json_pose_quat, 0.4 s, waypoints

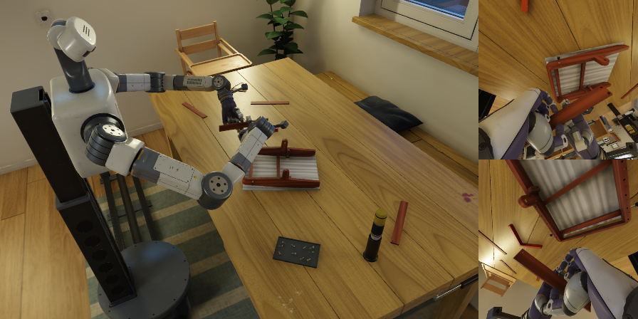R 605 -2 200, 7 100 0, -7 0 -100, 24, tips 17 20 106, 17 74 107, 7 43 74, -10 40 66, -21 39 60. L 588 3 201, 0 -100 0, 8 0 100, 12, tips 16 -28 106, 17 -66 107, 6 -45 63, -10 -43 56, -22 -42 50. Base. Camera 125 -1159 1037, 27 73 -63, 91 -40 -7
{"right": {"position": [0.605, -0.002, 0.200], "rotation": [0.707, -0.706, 0.051, 0.002], "gripper": 0.024, "thumb": [0.017, 0.020, 0.106], "index": [0.017, 0.074, 0.107], "middle": [0.007, 0.043, 0.074], "ring": [-0.010, 0.040, 0.066], "little": [-0.021, 0.039, 0.060]}, "left": {"position": [0.588, 0.003, 0.201], "rotation": [0.706, 0.707, 0.031, -0.028], "gripper": 0.012, "thumb": [0.016, -0.028, 0.106], "index": [0.017, -0.066, 0.107], "middle": [0.006, -0.045, 0.063], "ring": [-0.010, -0.043, 0.056], "little": [-0.022, -0.042, 0.050]}, "base": [0.000, 0.000, 0.000]}

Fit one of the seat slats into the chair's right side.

{"right": {"position": [0.606, 0.020, 0.199], "rotation": [0.708, -0.703, 0.064, -0.012], "thumb": [0.017, 0.019, 0.106], "index": [0.016, 0.074, 0.108], "middle": [0.007, 0.043, 0.075]}, "left": {"gripper": 0.000, "thumb": [0.017, -0.034, 0.103], "index": [0.019, -0.058, 0.103], "little": [-0.021, -0.042, 0.050]}}
